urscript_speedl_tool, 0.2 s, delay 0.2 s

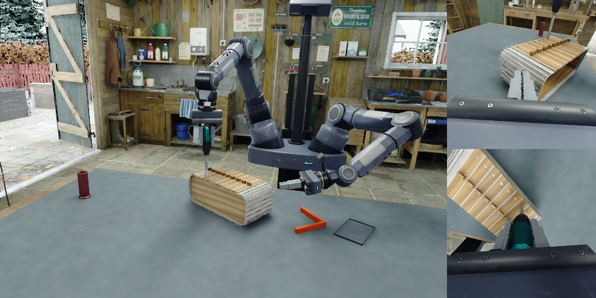R -54 301 1138, 1 100 -3, -99 1 -15, 31. L 226 429 1040, -98 19 -2, -2 0 100, 2. Base. Camera 567, 1 28 96, 100 -3 0

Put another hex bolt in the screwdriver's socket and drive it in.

speedl(in_tool([0.003, -0.002, -0.016, -0.03, -0.01, 0.00]), a=5) # right
rq_move(255) # right
speedl(in_tool([0.000, 0.000, 0.000, 0.00, 0.00, 0.00]), a=5) # left
rq_move(255) # left
set_base([0.000, 0.000, 0.00])
